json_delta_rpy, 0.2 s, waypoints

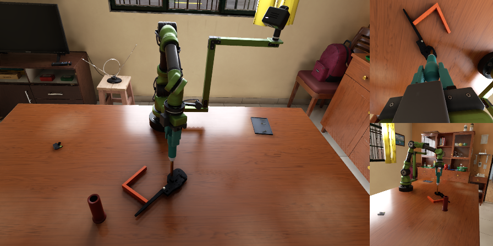R 394 36 229, 2 -4 -100, -87 -50 0, 37. Camera 1037 26 797, -79 7 -61, 4 100 5

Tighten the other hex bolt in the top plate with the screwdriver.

{"arm": {"position": {"x": 0.0, "y": 0.0, "z": -3.2}, "rotation": {"roll": 0.1, "pitch": -0.2, "yaw": 0.0}, "grip": 0.29}}
